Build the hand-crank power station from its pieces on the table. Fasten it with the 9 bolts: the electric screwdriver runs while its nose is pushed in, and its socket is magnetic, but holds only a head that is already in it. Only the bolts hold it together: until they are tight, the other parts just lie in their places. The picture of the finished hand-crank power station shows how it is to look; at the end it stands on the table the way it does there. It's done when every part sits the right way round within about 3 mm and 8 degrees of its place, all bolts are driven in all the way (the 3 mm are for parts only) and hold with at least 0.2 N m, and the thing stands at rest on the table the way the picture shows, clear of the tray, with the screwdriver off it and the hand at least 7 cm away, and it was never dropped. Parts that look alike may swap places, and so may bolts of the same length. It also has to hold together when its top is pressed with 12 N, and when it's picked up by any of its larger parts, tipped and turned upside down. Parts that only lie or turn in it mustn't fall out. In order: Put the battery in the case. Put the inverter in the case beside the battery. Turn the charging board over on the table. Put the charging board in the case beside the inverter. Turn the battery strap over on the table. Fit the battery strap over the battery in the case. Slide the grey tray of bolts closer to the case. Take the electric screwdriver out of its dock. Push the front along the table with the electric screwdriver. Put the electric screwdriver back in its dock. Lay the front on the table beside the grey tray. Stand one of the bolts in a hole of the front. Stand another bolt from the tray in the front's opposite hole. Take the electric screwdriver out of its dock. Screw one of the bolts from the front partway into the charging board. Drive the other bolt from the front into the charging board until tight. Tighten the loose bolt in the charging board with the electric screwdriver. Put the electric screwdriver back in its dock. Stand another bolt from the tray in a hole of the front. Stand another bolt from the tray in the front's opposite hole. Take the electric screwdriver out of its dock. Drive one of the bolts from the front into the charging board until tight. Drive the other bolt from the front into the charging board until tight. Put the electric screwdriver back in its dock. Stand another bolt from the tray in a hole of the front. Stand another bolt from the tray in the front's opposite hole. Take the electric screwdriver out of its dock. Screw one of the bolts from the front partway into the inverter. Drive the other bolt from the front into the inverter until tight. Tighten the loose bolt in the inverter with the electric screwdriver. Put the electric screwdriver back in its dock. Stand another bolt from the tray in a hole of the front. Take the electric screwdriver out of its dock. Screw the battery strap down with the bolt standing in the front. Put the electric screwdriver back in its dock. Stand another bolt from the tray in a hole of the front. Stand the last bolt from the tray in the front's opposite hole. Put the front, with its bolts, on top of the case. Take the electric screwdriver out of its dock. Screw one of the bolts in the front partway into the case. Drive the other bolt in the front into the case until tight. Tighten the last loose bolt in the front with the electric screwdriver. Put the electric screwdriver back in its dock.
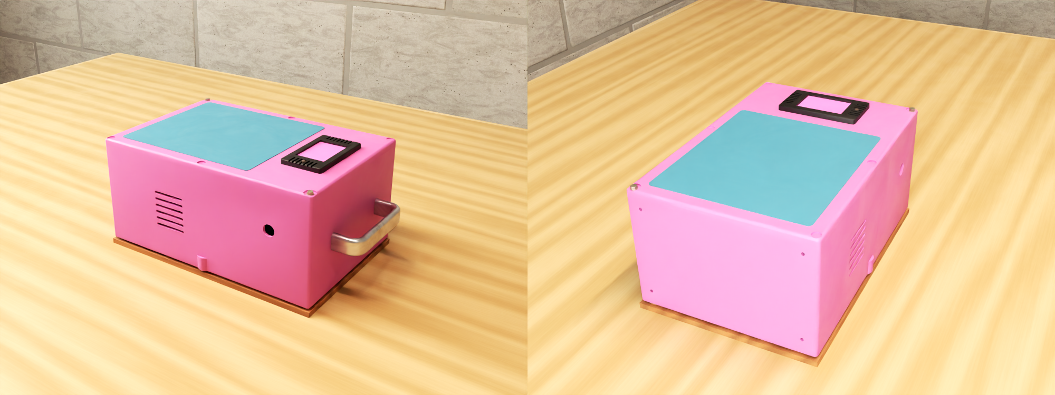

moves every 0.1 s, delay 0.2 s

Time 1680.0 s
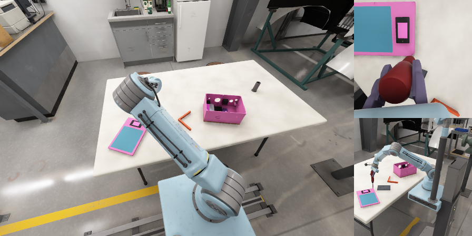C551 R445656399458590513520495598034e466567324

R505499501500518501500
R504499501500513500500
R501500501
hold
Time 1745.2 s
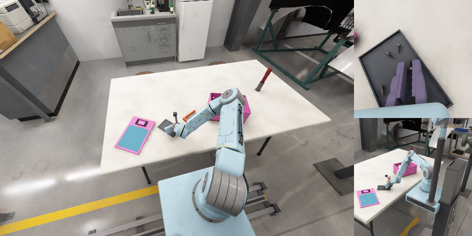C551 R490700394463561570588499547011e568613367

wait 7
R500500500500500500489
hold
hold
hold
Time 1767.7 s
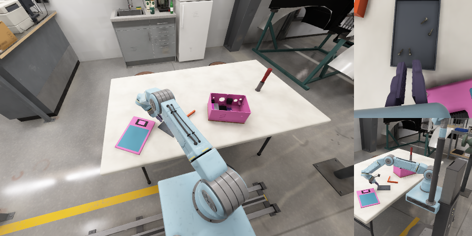C551 R474693395560575474461499408011e483606356

hold
hold
hold
hold
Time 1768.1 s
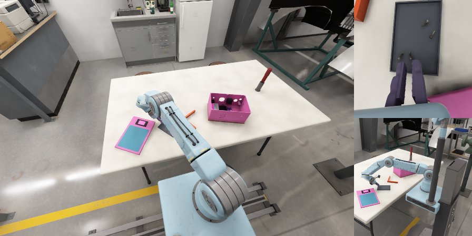C551 R474694395561574474461500408011e482608356

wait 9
R502502500
R504503499
R504503499
R504503499
R504504499
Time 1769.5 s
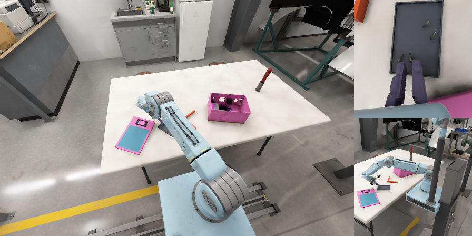C551 R475695395561574474461500408011e483608356

R504504499
R504504499
R504504499
R504503499
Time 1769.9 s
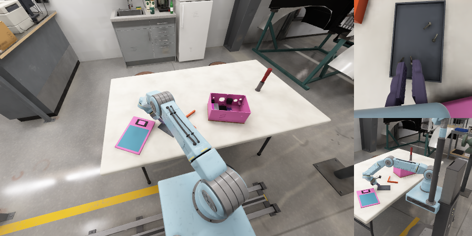C551 R477697394561574474461500408011e484608357

R503504499
R503504499
R502505499
R501505499
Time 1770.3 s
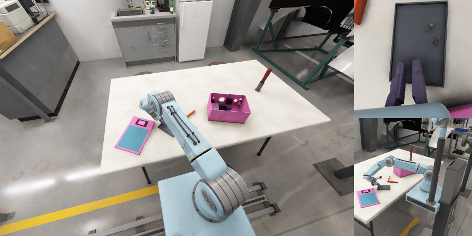C551 R479698394561574474461500408011e484608357

R500504500
R500503500
hold
R500502499
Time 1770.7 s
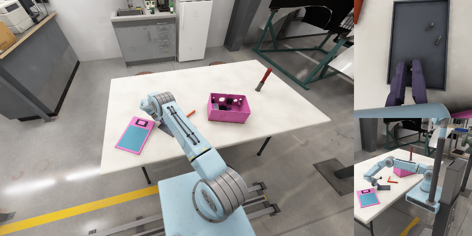C551 R479700394561574474461500408011e484609357

hold
R500502500
hold
R500500500
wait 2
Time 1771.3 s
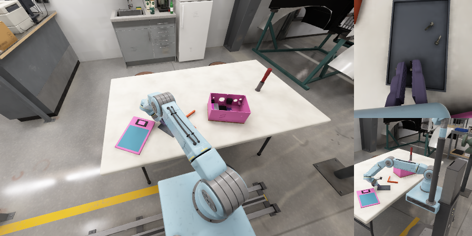C551 R479700394562574473461500408011e484609357

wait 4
R500500500500500500489
hold
hold
hold
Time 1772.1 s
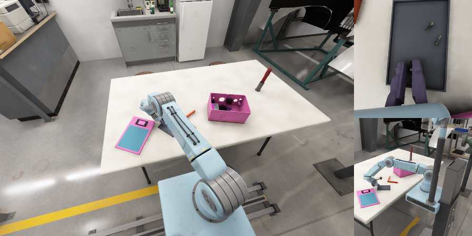C551 R479700393561574474461500408007e484609357

hold
hold
hold
hold
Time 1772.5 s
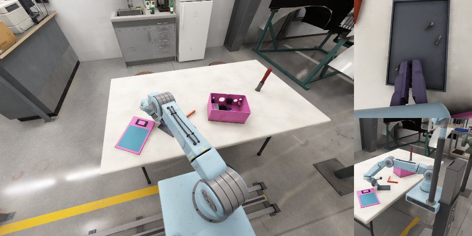C551 R479700393561574474461500408006e484609357

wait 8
R500499500
R500493500
R499486500501500500500
R494481497504503500500
R487480493507506500500
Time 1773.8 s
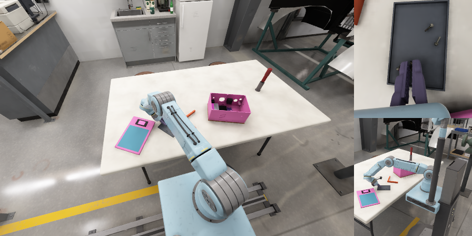C551 R479696393561575474460501408006e484606357

R473485486514512501500
R461492479520519502500
R454497475523522502500
R453498476523524503500
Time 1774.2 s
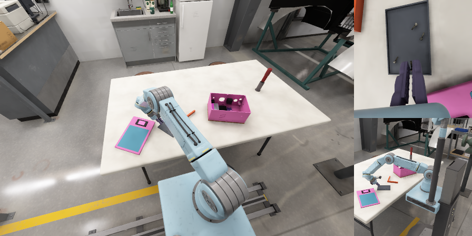C551 R468691388556580479445517418006e480597352

R452498476522525504500
R453499476522525505500
R452500475521525506500
R453500476520526507500
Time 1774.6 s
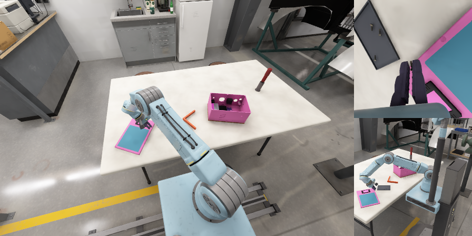C551 R447691377545588489419536453006e470591342

R453500476519527508500
R454500476518527508500e480496475
R455499477517527509500
R455498477516527510500
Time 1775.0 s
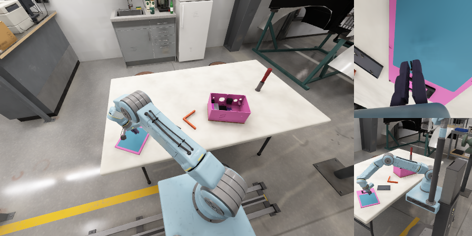C551 R424691365532595501405532504006e460589331

R453497476515528511500
R454499475514527511500
R458502477512524511500
R464503480510521510500
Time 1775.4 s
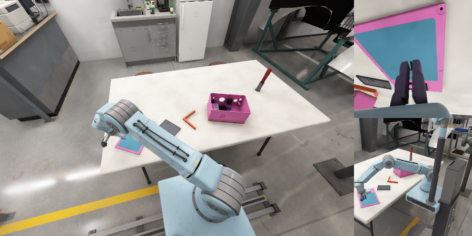C551 R407690356520597511411514543006e451589318

R475507488507515507500
R486511494504508504500
R494508498501503502500
hold
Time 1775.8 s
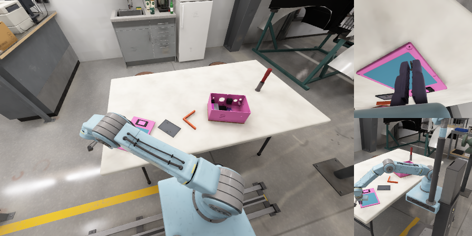C551 R395693350513598518422499563006e446594310

hold
hold
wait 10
R500503500
R501505500
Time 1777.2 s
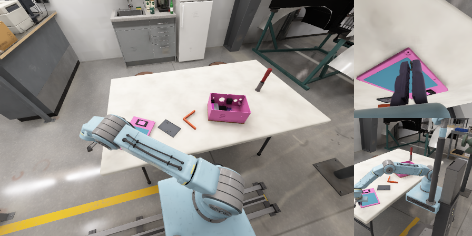C551 R395694350513598518423499563006e445595310

R501506499
R501505499
R501505499500500499500
R501505499
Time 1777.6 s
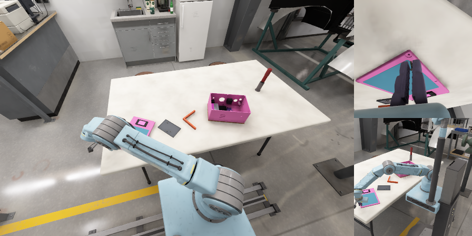C551 R395696350513598518423499563006e445596310

R501505499
R501505499499499500500
R501505500
R501503500500500500500
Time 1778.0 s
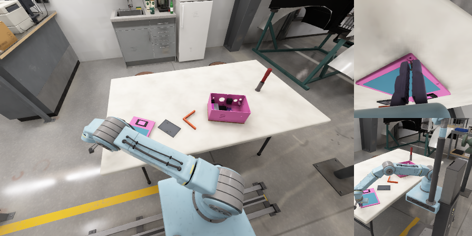C551 R396698350514598517422500563006e445598310

R501502499
hold
R500501500
R500502501502500498500
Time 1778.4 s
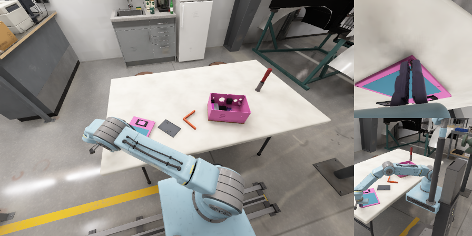C551 R396699349514598517422500563006e445598310

R500501501505500496500
R500500500508500494500
R501500499509500493500
R500501500510500492500
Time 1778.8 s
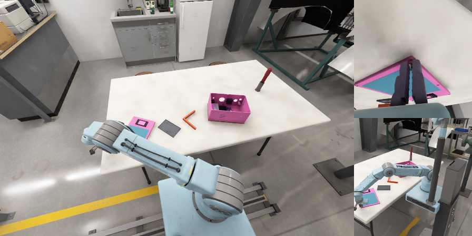C551 R396699350520595525422500563006e443600306

R499501500511500491500
R499501499511500491500
R499502499511500492500
R500502500509500493500
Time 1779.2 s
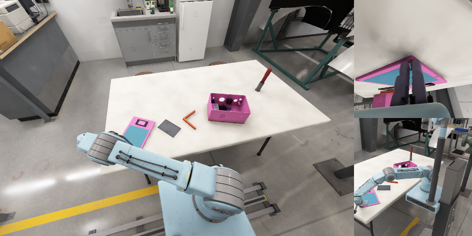C551 R396700349530588537422500563006e439608298

R500502499507500494500
R500502500505500496500
R500501500503500498500
hold
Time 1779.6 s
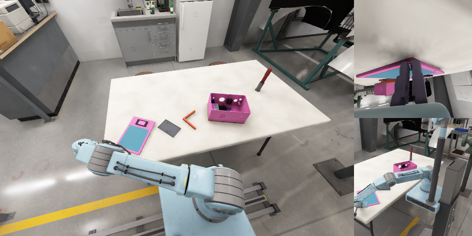C551 R396701349538580547422500563006e437615293

hold
R500501500
hold
hold
hold
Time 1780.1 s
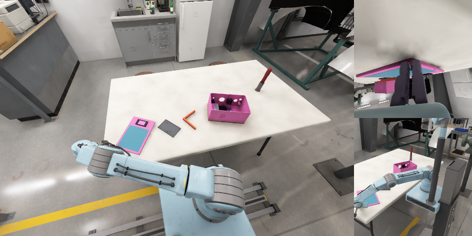C551 R396701349538579547422500563006e437616293

R500500500500500500514
R500500500500500500505
hold
hold
hold
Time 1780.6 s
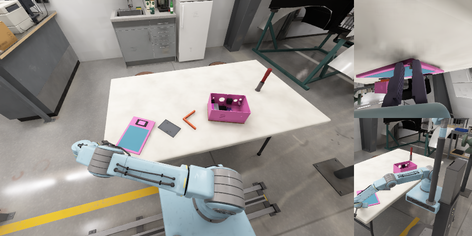C551 R396701349538579547422500563012e437616293

hold
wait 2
R499499500
R499498500
R498496499
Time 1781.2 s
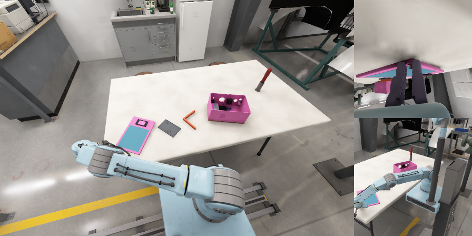C551 R396700349538579547422500563011e437616293

R498495498
R498493498
R499491498
R498488498
